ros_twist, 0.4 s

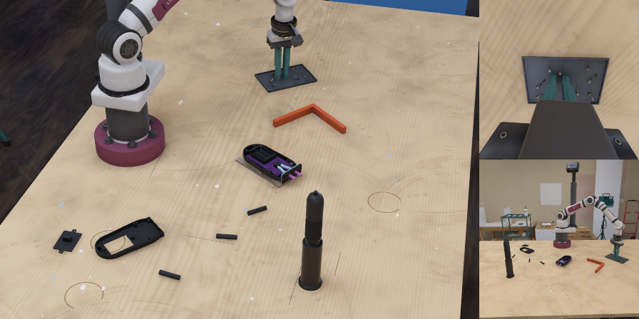R 288 404 15, -3 5 -100, 83 55 0, 10. Camera 686 -1460 1160, -21 77 -60, 96 26 -1

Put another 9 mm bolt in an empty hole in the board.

twist: {linear: {x: -0.007, y: 0.010, z: 0.000}, angular: {x: 0.00, y: 0.00, z: 0.00}}
gripper: {position: 0.010}
